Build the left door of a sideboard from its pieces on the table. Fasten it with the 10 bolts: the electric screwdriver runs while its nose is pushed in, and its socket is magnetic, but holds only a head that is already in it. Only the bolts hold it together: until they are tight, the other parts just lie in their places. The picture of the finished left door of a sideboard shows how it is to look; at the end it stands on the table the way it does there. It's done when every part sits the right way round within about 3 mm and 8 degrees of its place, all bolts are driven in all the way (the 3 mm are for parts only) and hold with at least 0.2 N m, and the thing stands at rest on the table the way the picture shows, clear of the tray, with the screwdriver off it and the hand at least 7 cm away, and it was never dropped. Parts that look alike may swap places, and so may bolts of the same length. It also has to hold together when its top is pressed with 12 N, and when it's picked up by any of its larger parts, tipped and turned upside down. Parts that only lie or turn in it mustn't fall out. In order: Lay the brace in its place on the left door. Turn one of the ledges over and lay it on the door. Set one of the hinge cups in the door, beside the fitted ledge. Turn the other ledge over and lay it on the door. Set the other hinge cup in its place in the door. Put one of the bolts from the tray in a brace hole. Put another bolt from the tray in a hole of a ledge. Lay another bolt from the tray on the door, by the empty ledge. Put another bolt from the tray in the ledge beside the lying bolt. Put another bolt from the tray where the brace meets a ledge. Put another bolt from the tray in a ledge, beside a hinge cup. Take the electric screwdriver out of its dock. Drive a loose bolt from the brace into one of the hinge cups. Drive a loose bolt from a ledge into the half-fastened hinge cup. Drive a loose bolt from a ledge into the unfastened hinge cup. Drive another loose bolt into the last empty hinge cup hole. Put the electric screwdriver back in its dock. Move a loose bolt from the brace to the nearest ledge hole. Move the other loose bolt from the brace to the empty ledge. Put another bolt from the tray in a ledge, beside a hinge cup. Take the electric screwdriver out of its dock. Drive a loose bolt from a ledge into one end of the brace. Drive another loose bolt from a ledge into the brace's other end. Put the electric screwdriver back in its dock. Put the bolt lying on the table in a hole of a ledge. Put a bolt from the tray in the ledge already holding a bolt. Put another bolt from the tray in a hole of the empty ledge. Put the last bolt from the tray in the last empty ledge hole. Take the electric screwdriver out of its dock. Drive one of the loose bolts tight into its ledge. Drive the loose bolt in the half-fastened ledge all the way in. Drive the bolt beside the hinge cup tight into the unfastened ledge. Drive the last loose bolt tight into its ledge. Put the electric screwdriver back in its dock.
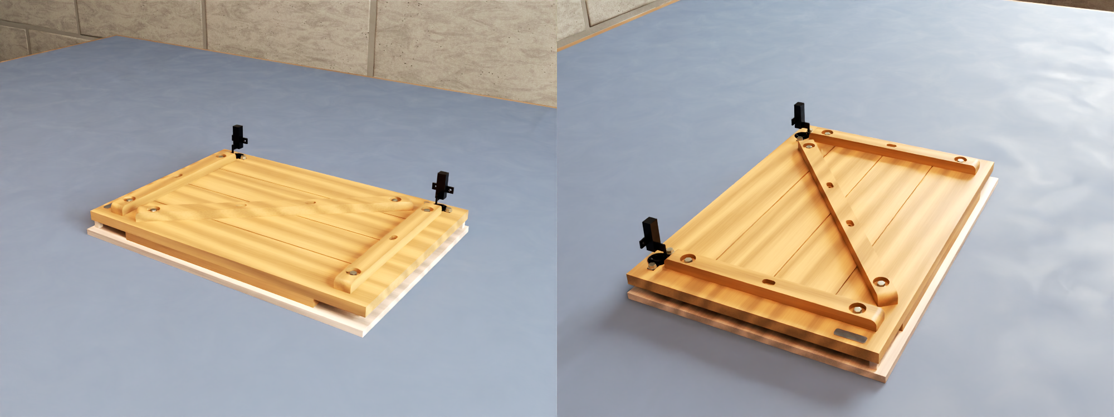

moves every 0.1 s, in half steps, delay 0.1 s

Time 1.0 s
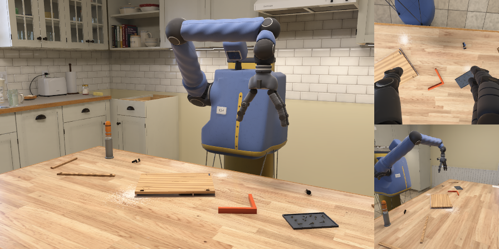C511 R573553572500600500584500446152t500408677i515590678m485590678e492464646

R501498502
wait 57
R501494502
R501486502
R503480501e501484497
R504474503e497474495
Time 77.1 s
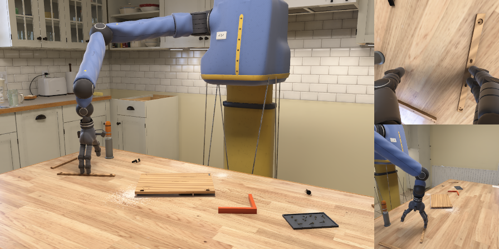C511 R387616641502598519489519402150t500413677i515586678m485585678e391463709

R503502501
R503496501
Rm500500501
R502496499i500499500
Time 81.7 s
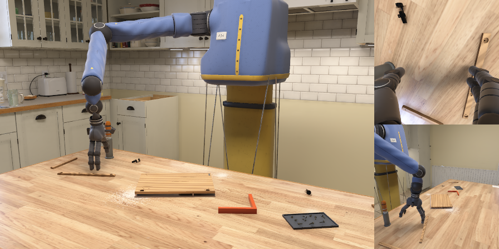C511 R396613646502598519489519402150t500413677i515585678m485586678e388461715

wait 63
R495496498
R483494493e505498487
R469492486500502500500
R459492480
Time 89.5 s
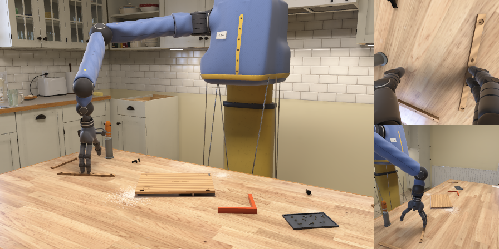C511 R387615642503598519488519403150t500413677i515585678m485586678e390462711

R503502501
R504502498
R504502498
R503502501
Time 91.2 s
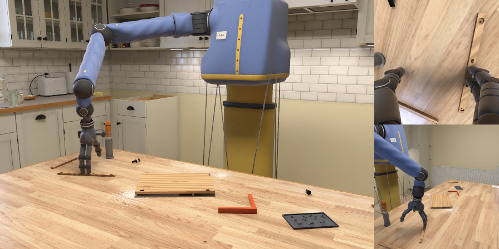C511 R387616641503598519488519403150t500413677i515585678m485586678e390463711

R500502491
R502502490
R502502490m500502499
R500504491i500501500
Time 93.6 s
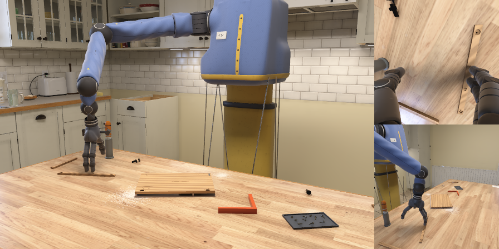C511 R393613642502598519488519402150t500413677i515586678m485586678e390462711

R524494522
R512496512
R506496504
hold
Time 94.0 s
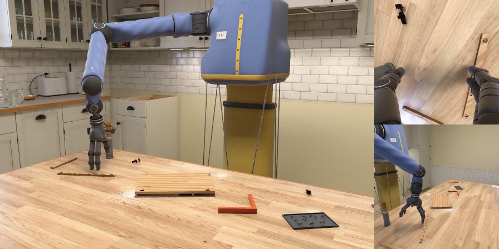C511 R397613646503598519488519403150t500413677i515585678m485586678e388462715

hold
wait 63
R495496498
R483496493
R471494487
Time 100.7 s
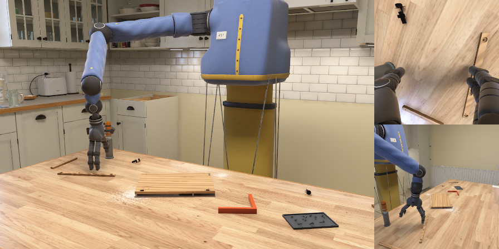C511 R395612645503598519488519403150t500413677i515585678m485586678e388462715

R461492484
R466498485
R480508490e507508479
R493512495
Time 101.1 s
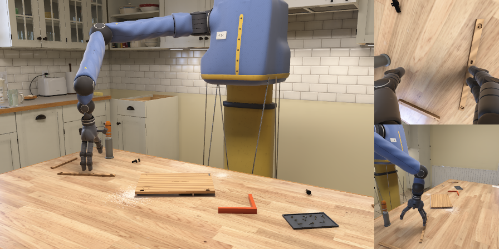C511 R388613642503598519488519403150t500413677i515585678m485586678e389462713

hold
R502496499
hold
hold
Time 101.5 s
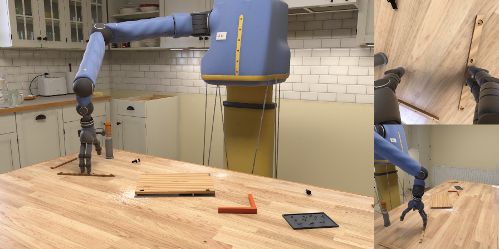C511 R387614642503598519488519403150t500413677i515585678m485586678e390462711

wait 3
R503500501
R502502499
R500502500
R501502502
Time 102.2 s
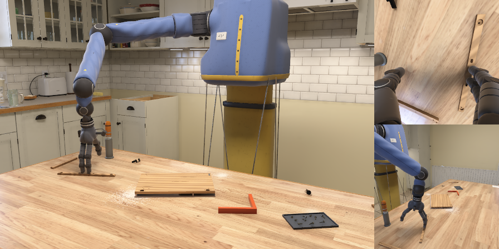C511 R387615641503598519488519403150t500413677i515585678m485586678e390463711

R503504501
R504504500
R503502501
R504496503
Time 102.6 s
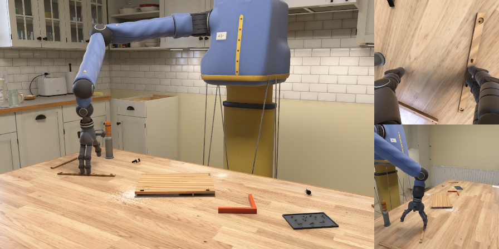C511 R387616641503598519488519403150t500413677i515585678m485585678e390464710

Ri500501500
R503496501
hold
hold
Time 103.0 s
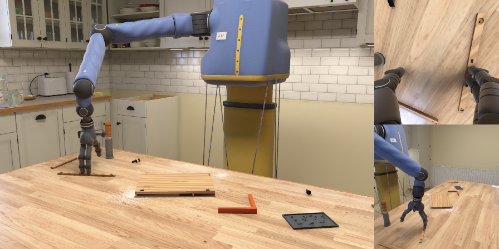C511 R387616641503598519488519403150t500413677i515586678m485585678e390464711

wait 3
R503498501
R502500499
R500502496
R501502493
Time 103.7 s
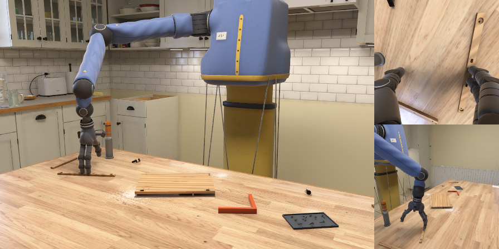C511 R387616641503598519488519403150t500413677i515586678m485585678e390464710

R500502491m500501500
R500502491
R501502493
R502504495
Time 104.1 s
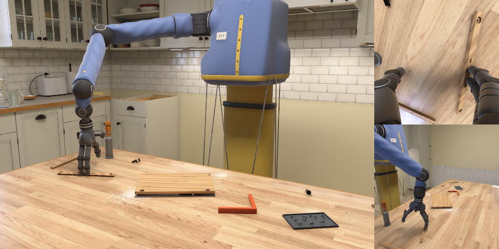C511 R386616639503598518488518402151t500413677i515586678m485586678e391464709

R502504495i500499500
R501504493
R501504493i500498500
R502502490i500498500m500498501
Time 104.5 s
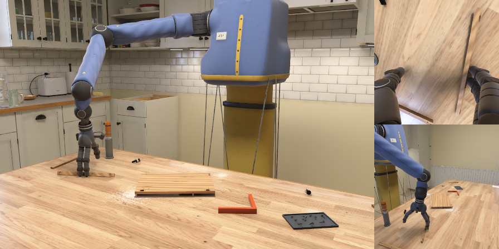C511 R386618637503598518488518402151t500413677i515587678m485587678e392466707

R502500490
R502500495
R502500499i500501500
Rm500503499
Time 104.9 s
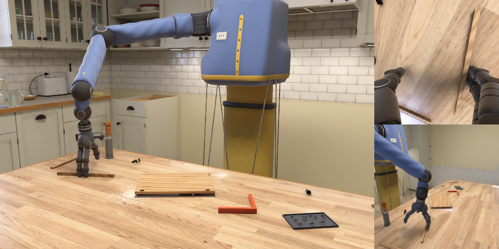C511 R386618635502598518488518402148t500413677i515585678m485583679e392466705

hold
Rm500504498
Rm500504498
R503498501m500504498
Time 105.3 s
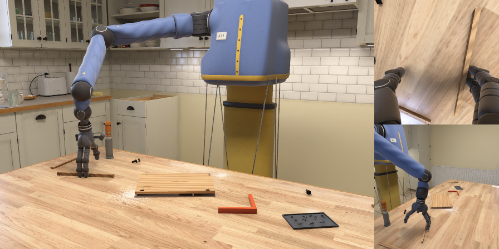C511 R386618635502598518488518402149t500413677i515586678m485583679e392466705

R505488502m500504499
R509476505
R520472517501498502500m500500501
R531478532m500498501
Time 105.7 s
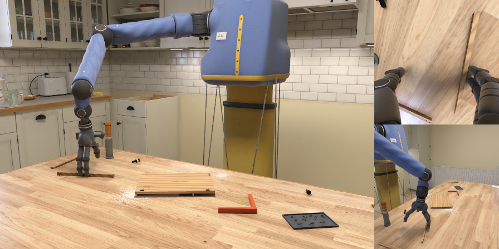C511 R386616635503598519488519403151t500413677i515586678m485588677e392465706

R536486538500500500500e490492525
R536490538
R531492532m500499500
R524494526
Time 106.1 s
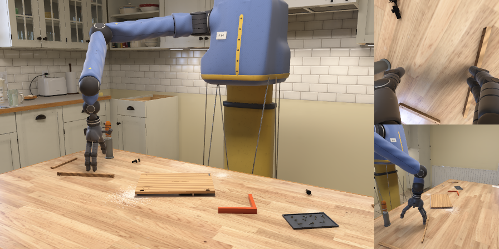C511 R394613644502598518488518402151t500413677i515586678m485586678e389462713

R514494515
hold
hold
hold
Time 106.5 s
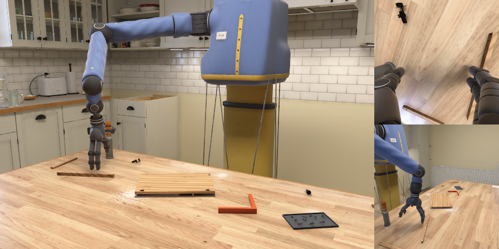C511 R396613646502598518488519402150t500413677i515586678m485585678e388462716

hold
hold
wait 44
R493494495
R480492487
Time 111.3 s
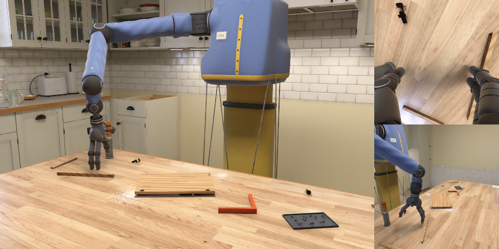C511 R396613646502598519488519402150t500413677i515586678m485585678e388462716

R471490476
R465488470500502500500e509498469
R470494475
R479508484
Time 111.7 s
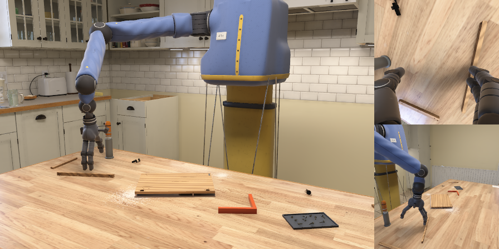C511 R390611641502598519488519403150t500413677i515586678m485585678e389461712

R490512494
hold
hold
hold
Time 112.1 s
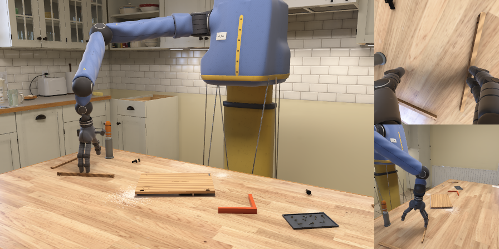C511 R387613639503598519487519403150t500413677i515586678m485586678e390462710

R502496499
hold
hold
hold
R503500501
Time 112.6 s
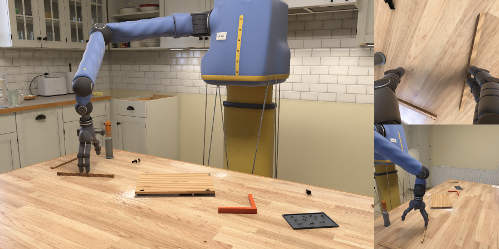C511 R386613639502598519487519403150t500413677i515586678m485586678e390462710

R503502501
R503502501
R503502501
R501502502
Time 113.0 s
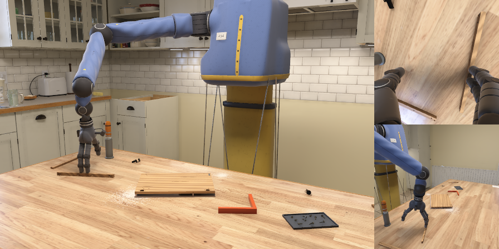C511 R386614639502598519487519403150t500413677i515586678m485586678e390463709

R501502502
R503496501
hold
hold
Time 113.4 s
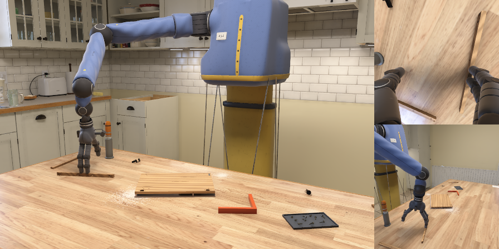C511 R386614639502598518488518402150t500413677i515586678m485585678e390463710

hold
hold
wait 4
R503500505
R504502507
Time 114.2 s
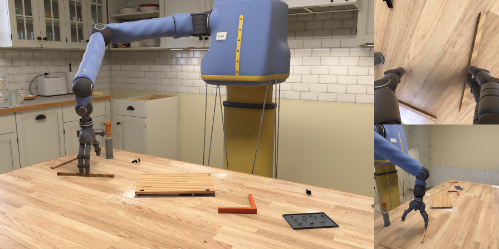C511 R386614639502598518487519403150t500413677i515586678m485585678e390463709

R503502512
R503502516i500499501
R504504518i500498501
R504506518m500498501
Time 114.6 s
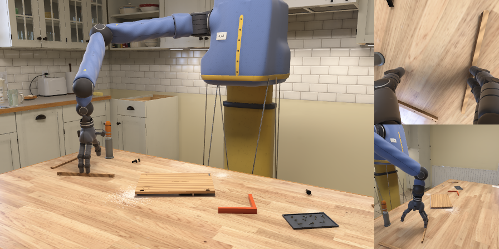C511 R386615641502598517488518402152t500413677i515588677m485588677e390463712

R505506520i500496502m500496502
R505508520i500495502
R503510516i500493503m500494503
Rm500493502
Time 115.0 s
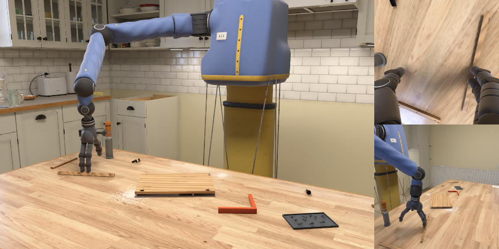C511 R387615644502599516487516402152t500413677i515589677m485589677e388463716

Ri500495501m500496501
Ri500499500m500499500
R504502503m500501500
Ri500501500
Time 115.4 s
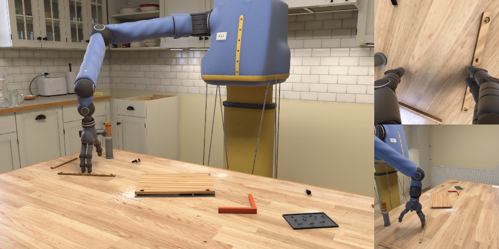C511 R387616645502599516487517402148t500413677i515583679m485583679e388464716

Rm500502500
R504498503i500501500m500502499
R503488501
R503478496
